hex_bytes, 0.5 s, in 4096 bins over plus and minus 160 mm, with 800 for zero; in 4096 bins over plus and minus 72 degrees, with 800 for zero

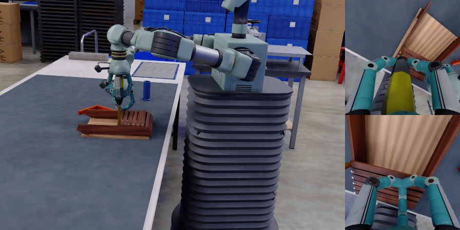R -199 576 1681, 0 99 -10, 25 10 96, 0, tips 0 -6 132, 5 2 132, -6 4 132. L -196 466 1554, 1 100 -3, -87 2 49, 26, tips 0 20 144, 19 -12 145, -18 -11 144. Base. Camera 652, 2 33 94, 100 -5 0

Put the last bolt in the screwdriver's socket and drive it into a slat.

800800800800800800FFF8008008008008008008008008007F57FA847800800800EA9800800800800800800800800800800800800
